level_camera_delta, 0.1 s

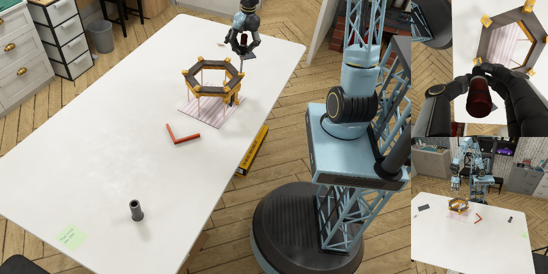R 175 809 1308, -2 100 1, -91 -2 41, 15, tips 0 -23 174, 30 11 175, 0 15 177, -30 95 176. Base. Camera 1154, 0 73 68, 100 0 0

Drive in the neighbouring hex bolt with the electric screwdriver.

R500502500500500500485t500519492i500488495m500480492r500500500 B500500500
